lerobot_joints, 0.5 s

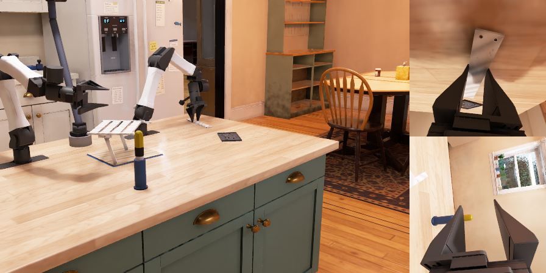R joints 9 -22 135 -15 62 88, 406 -123 280, 79 60 -12, 12 5 99, 55. L joints -88 22 99 64 71 -105, 89 647 24, 32 -11 -94, 28 96 -1, 30. Camera 1772 -1031 548, -67 70 -25, 72 69 0
{"right_j1.pos": 9.3, "right_j2.pos": -22.3, "right_j3.pos": 135.0, "right_j4.pos": -14.8, "right_j5.pos": 62.0, "right_j6.pos": 88.2, "right_grip.pos": 73, "left_j1.pos": -87.7, "left_j2.pos": 22.5, "left_j3.pos": 98.8, "left_j4.pos": 64.4, "left_j5.pos": 71.0, "left_j6.pos": -104.5, "left_grip.pos": 40}

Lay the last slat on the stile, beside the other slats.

{"right_j1.pos": 9.3, "right_j2.pos": -22.3, "right_j3.pos": 135.0, "right_j4.pos": -14.8, "right_j5.pos": 62.0, "right_j6.pos": 88.2, "right_grip.pos": 73, "left_j1.pos": -78.4, "left_j2.pos": 4.8, "left_j3.pos": 110.6, "left_j4.pos": 67.4, "left_j5.pos": 70.7, "left_j6.pos": -99.1, "left_grip.pos": 26}
